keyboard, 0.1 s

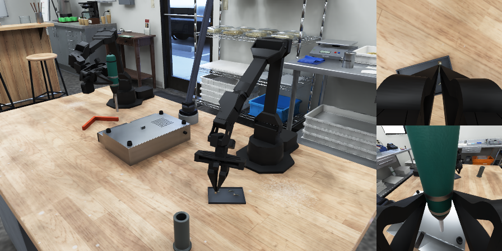R -298 310 1110, 85 34 -40, -43 2 -90, 37. L 77 542 727, -8 97 -21, -94 -1 35, 2. Camera 587, -1 41 91, 100 2 0

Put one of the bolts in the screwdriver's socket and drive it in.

R> d12 r16 w3 x10 L> a18 r8 s6 k3 e3 j2 x2
